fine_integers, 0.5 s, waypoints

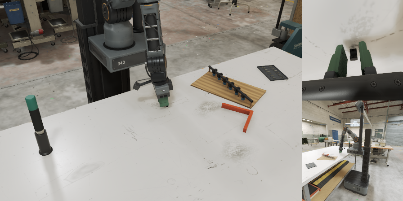R 429 27 28, 5 14 -99, -94 34 0, 25. Base. Camera 1289 -524 732, -72 41 -57, 50 87 -1
42887,2720,2836,-17259,24710,1322,2510,0,0,0

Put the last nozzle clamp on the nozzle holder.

43121,3432,3806,-19898,28577,-4408,2510,1,1,1
